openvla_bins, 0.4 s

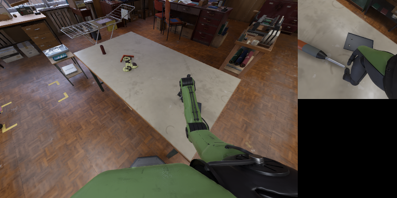R 255 -12 802, -31 15 94, 76 63 15, 4, tips 17 34 107, 18 61 108, 7 44 67, -10 42 60. Base. Head -5 54. Camera 1448, 0 -59 -81

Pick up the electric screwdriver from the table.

127 119 115 128 128 128 15 128 128 128 128 128 128 128 128 130 128 127 131 128 128 128 128 128
